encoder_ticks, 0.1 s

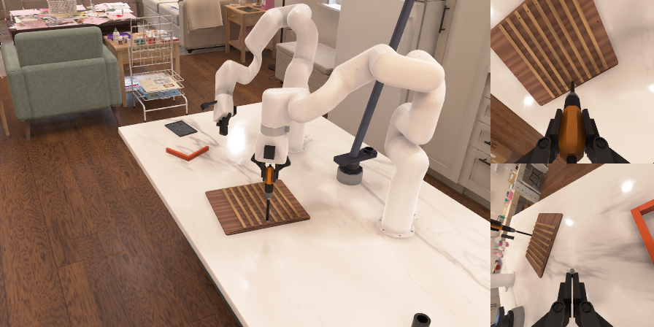R joints -44 -7 3 152 55 68 -85, 372 -390 885, 34 71 -61, 24 -70 -68, 2. L joints 19 -4 10 127 1 57 -100, 443 116 959, 1 0 -100, -78 63 -1, 27. Camera 1141 1253 1740, -41 -77 -49, -89 46 2
1542,1973,2078,3783,2677,2817,1076,2,2268,1999,2158,3491,2056,2696,908,27

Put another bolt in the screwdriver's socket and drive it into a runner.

1549,1972,2075,3795,2692,2832,988,0,2268,2003,2159,3498,2055,2692,909,1
